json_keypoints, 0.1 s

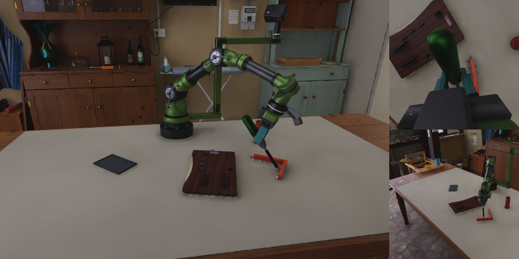R 394 282 118, -18 -32 -93, -80 59 -5, 32. Camera 1257 -93 507, -92 14 -36, 15 99 0
{"arm": {"points": [415.4, 319.6, 229.4, 415.3, 266.1, 118.8, 373.2, 297.2, 116.3]}}

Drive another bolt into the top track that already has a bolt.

{"arm": {"points": [425.9, 321.3, 229.8, 416.4, 269.5, 119.9, 382.3, 294.6, 119.2]}}
